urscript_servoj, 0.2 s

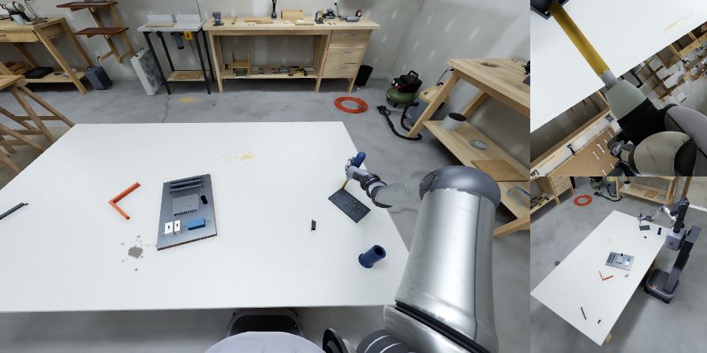R joints 110 33 -5 78 -51 55 -78, 649 -376 901, 89 -45 -9, 43 88 -19, 0, tips 14 56 98, 17 60 104, 4 31 101, -10 45 101. Torso joints 763. Base. Head 0 50. Camera 128 -2 1432, 65 0 -76, 0 -100 0
servoj([1.9202, 0.5677, -0.0836, 1.3613, -0.8845, 0.9605, -1.3541])
rq_move(255)
set_thumb([0.014, 0.056, 0.098])
set_index([0.017, 0.060, 0.104])
set_middle([0.004, 0.031, 0.101])
set_ring([-0.010, 0.045, 0.101])
set_torso([0.763])
set_base([0.000, 0.000, 0.0000])
set_head([-0.0010, 0.8656])

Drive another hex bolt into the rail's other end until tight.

servoj([1.9177, 0.5820, -0.1078, 1.3467, -1.0156, 1.0133, -1.2828])
set_thumb([0.016, 0.069, 0.090])
set_index([0.017, 0.052, 0.103])
set_middle([0.004, 0.028, 0.100])
set_base([0.000, 0.000, -0.0002])
